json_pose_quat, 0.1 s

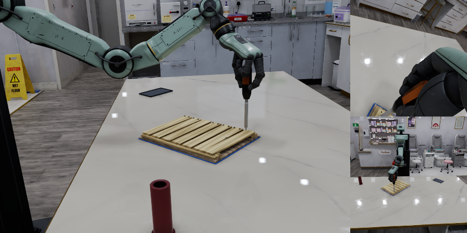R 839 110 182, 0 1 -100, 86 -51 -1, 19, tips 20 37 148, 31 73 149, 8 77 149, -13 51 67. Base. Camera 870 -999 445, -23 92 -32, 97 22 -5
{"arm": {"position": [0.839, 0.110, 0.182], "rotation": [0.005, -0.869, -0.494, -0.003], "gripper": 0.019, "thumb": [0.020, 0.037, 0.148], "index": [0.031, 0.073, 0.149], "middle": [0.008, 0.077, 0.149], "ring": [-0.013, 0.051, 0.067]}, "base": [0.000, 0.000, 0.000]}

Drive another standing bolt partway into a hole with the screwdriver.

{"arm": {"position": [0.838, 0.111, 0.183], "rotation": [0.005, -0.869, -0.494, -0.004], "gripper": 0.004, "thumb": [0.024, 0.075, 0.132], "index": [0.028, 0.055, 0.142], "middle": [0.007, 0.059, 0.140]}}
